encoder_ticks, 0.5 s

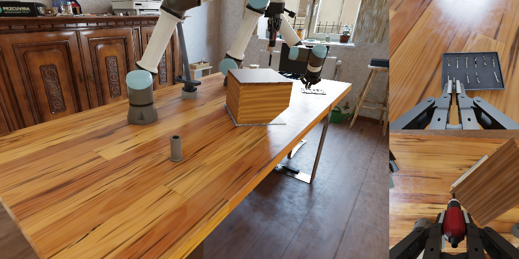R joints 48 28 51 79 90 45, 419 174 379, 1 1 -100, 5 -100 -1, 30. L joints -18 21 118 135 121 97, 531 566 53, -21 47 -86, 91 42 1, 6. Camera 989 -1129 489, -58 69 -43, 76 64 1
2592,2362,2627,2945,3074,2561,30,1838,2281,3396,3589,3420,3152,6

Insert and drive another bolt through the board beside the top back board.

2533,2236,2756,2941,3073,2501,20,1865,2122,3437,3487,3262,3187,0
